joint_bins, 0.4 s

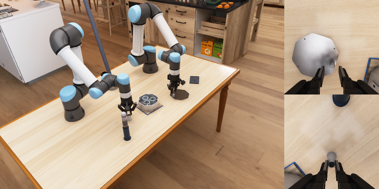R joints 13 3 133 136 90 53, 416 -199 65, 1 1 -100, -64 -77 -1, 17. L joints 9 12 122 133 88 7, 498 205 67, 0 -4 -100, -4 -100 4, 36. Camera 1403 -985 1093, -59 56 -58, 72 69 -8

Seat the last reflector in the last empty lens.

128 122 124 118 128 128 38 128 128 128 128 128 128 107
